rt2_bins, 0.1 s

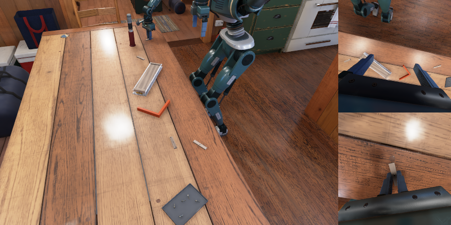R 482 -372 13, 0 1 -100, 42 -91 -1, 14. L 340 286 342, 0 0 -100, 0 100 0, 110. Base. Camera 770 1315 822, -18 -70 -69, -97 26 0

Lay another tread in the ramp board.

0 128 128 130 128 128 128 233 128 128 128 128 128 128 0 128 128 128
